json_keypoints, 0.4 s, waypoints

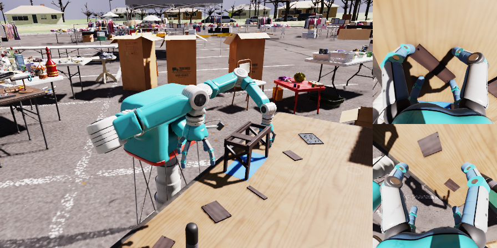R 384 -288 279, -1 0 -100, 0 -100 0, 124, tips 0 -69 123, 69 0 123, 0 69 123, -69 0 123. L 375 485 13, 0 0 -100, 66 75 0, 78, tips 0 50 123, 56 0 123, 0 -41 123, -56 0 123. Base. Camera 825 -938 722, -55 75 -38, 81 58 -2
{"right": {"points": [384.7, -288.2, 398.8, 383.7, -216.1, 278.9, 383.9, -360.0, 278.7], "thumb": [0.0, -68.7, 123.1], "index": [68.6, 0.0, 122.9], "middle": [0.0, 68.6, 123.0], "ring": [-68.6, 0.0, 122.9]}, "left": {"points": [374.9, 484.7, 133.1, 407.3, 521.4, 13.1, 342.0, 448.0, 13.2], "thumb": [0.0, 50.2, 123.4], "index": [55.9, 0.0, 123.2], "middle": [0.0, -41.5, 122.9], "ring": [-55.7, 0.0, 123.2]}, "base": [0.0, 0.0, 0.000]}

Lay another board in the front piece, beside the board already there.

{"right": {"points": [384.5, -287.6, 398.8, 383.5, -215.6, 278.9, 383.7, -359.4, 278.8], "thumb": [0.0, -68.6, 123.1], "index": [68.6, 0.0, 123.0], "middle": [0.0, 68.5, 123.1], "ring": [-68.6, 0.0, 123.0]}, "left": {"points": [374.9, 484.7, 133.1, 402.0, 515.9, 13.1, 347.3, 453.5, 13.2], "thumb": [0.0, 43.5, 122.5], "index": [36.9, 0.0, 122.1], "middle": [0.0, -31.2, 120.8], "ring": [-36.4, 0.0, 122.2]}, "base": [0.1, 0.0, 0.000]}
